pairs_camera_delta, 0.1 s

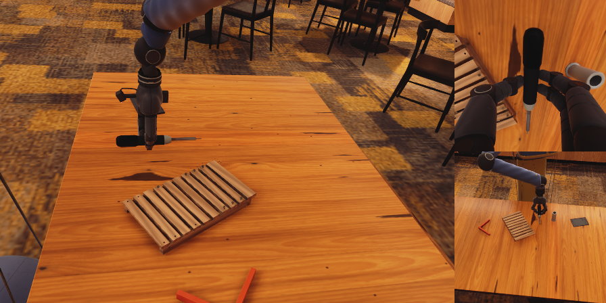R -226 -37 1049, -14 80 59, -24 -60 76, 23, tips 0 -22 177, 15 23 178, -15 24 178. Base. Camera 708, 10 -81 -58

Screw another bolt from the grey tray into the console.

position x=+11 y=-23 z=-33 rotation rx=+2.1 ry=+0.5 rz=+3.9 grip=-14 thumb thumb_x=+0 thumb_y=+23 thumb_z=-10 index index_x=+0 index_y=-19 index_z=-7 middle middle_x=+0 middle_y=-18 middle_z=-6 | base forward=+0 left=+0 turn_left=+0.0
